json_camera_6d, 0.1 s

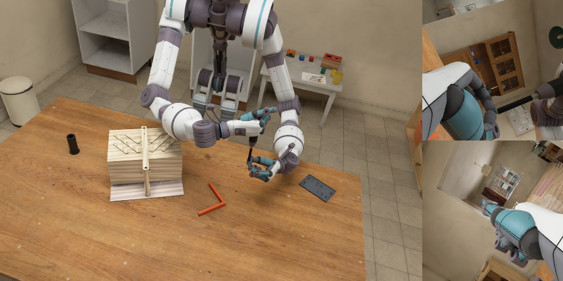R 207 -110 1234, 66 -53 54, 75 42 -50, 0, tips 85 117 98, 32 52 84, 7 45 70. L 141 90 1326, -92 -32 -22, 3 -63 77, 0, tips 24 -50 133, 28 -65 135, 9 -56 82. Base. Camera 1150, 8 -75 -65
{"right": {"position": [0.207, -0.110, 1.234], "rotation": [-0.045, -0.734, -0.677, 0.754, 0.420, -0.505], "gripper": 0.000, "thumb": [0.085, 0.117, 0.098], "index": [0.032, 0.052, 0.084], "middle": [0.007, 0.045, 0.070]}, "left": {"position": [0.141, 0.090, 1.326], "rotation": [0.386, -0.706, -0.594, 0.029, -0.634, 0.773], "gripper": 0.000, "thumb": [0.024, -0.050, 0.133], "index": [0.028, -0.065, 0.135], "middle": [0.009, -0.056, 0.082]}, "base": [0.000, 0.000, 0.000]}

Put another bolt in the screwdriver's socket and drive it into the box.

{"right": {"position": [0.210, -0.111, 1.235], "rotation": [-0.041, -0.738, -0.673, 0.755, 0.419, -0.505], "gripper": 0.000, "thumb": [0.084, 0.117, 0.099], "index": [0.032, 0.053, 0.080], "middle": [0.007, 0.049, 0.068]}, "left": {"position": [0.141, 0.089, 1.325], "rotation": [0.385, -0.706, -0.594, 0.029, -0.634, 0.773], "gripper": 0.000, "thumb": [0.025, -0.054, 0.131], "index": [0.029, -0.063, 0.134], "middle": [0.009, -0.056, 0.082]}, "base": [0.000, 0.000, 0.000]}
